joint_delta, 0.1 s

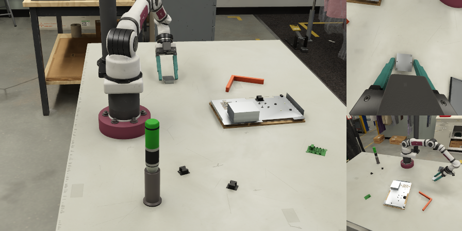R joints -72 73 53 -49 109 127, 180 364 779, 4 -61 -79, -100 -8 0, 53. Camera 1 -1324 1496, 11 88 -47, 99 -11 2

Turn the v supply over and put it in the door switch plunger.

R501500507505489506500
